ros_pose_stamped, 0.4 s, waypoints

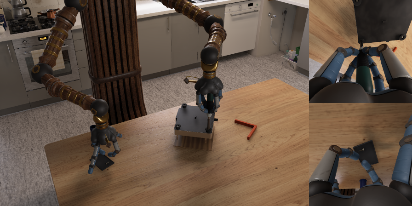R 649 -332 816, -1 0 -100, -76 -65 0, 16, tips 0 -18 163, 146 0 158, 0 18 163, -146 0 158. L 805 166 1022, 1 3 -100, -100 2 -1, 23, tips 0 22 177, 15 -4 177, -7 -21 177, -28 7 177. Base. Camera 1850 -609 1832, -78 36 -51, 44 90 -4
right_pose: {position: {x: 0.6490, y: -0.3317, z: 0.8164}, orientation: {x: -0.909, y: 0.418, z: 0.004, w: 0.000}}
right_gripper: {position: 0.0161}
right_thumb: {thumb_x: 0.0000, thumb_y: -0.0178, thumb_z: 0.1629}
right_index: {index_x: 0.1459, index_y: -0.0002, index_z: 0.1577}
right_middle: {middle_x: -0.0001, middle_y: 0.0178, middle_z: 0.1629}
right_ring: {ring_x: -0.1460, ring_y: 0.0001, ring_z: 0.1576}
left_pose: {position: {x: 0.8047, y: 0.1658, z: 1.0222}, orientation: {x: -0.701, y: 0.713, z: 0.009, w: 0.014}}
left_gripper: {position: 0.0232}
left_thumb: {thumb_x: 0.0000, thumb_y: 0.0217, thumb_z: 0.1774}
left_index: {index_x: 0.0150, index_y: -0.0039, index_z: 0.1775}
left_middle: {middle_x: -0.0070, middle_y: -0.0211, middle_z: 0.1772}
left_ring: {ring_x: -0.0284, ring_y: 0.0071, ring_z: 0.1771}
base: {forward: 0.0000, left: 0.0000, turn_left: 0.000}

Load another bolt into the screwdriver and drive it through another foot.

right_pose: {position: {x: 0.6496, y: -0.3311, z: 0.8166}, orientation: {x: -0.909, y: 0.418, z: 0.004, w: 0.000}}
right_gripper: {position: 0.0156}
right_index: {index_x: 0.1459, index_y: -0.0002, index_z: 0.1578}
right_middle: {middle_x: -0.0001, middle_y: 0.0179, middle_z: 0.1628}
right_ring: {ring_x: -0.1462, ring_y: 0.0001, ring_z: 0.1579}
left_pose: {position: {x: 0.8047, y: 0.1658, z: 1.0202}, orientation: {x: -0.700, y: 0.714, z: 0.007, w: 0.014}}
left_gripper: {position: 0.0083}
left_thumb: {thumb_x: 0.0050, thumb_y: 0.0007, thumb_z: 0.1654}
left_index: {index_x: -0.0071, index_y: 0.0021, index_z: 0.1635}
left_middle: {middle_x: -0.0081, middle_y: 0.0159, middle_z: 0.1493}
left_ring: {ring_x: 0.0106, ring_y: -0.0029, ring_z: 0.1501}
base: {forward: 0.0000, left: 0.0003, turn_left: 0.000}
